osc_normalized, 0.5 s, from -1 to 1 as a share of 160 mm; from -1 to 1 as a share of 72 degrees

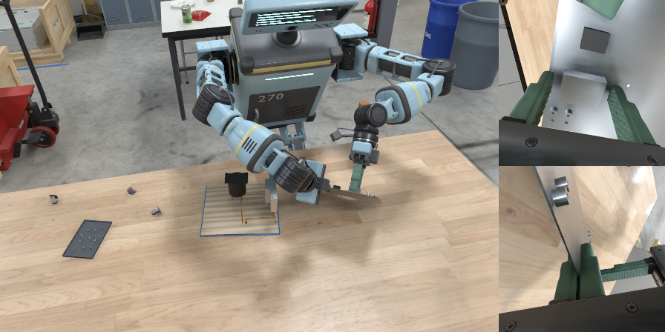R 573 0 159, -40 62 -68, -61 37 70, 1. L 609 73 176, 60 -38 -71, -57 43 -71, 60. Base. Camera 1379 -349 927, -77 12 -62, 19 98 -4

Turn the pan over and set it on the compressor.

[0.007, -0.007, 0.071, 0.000, 0.000, 0.000, 1.00, -0.121, 0.116, 0.148, 0.013, 0.017, 0.000, -0.09, 0.000, 0.000, 0.000]
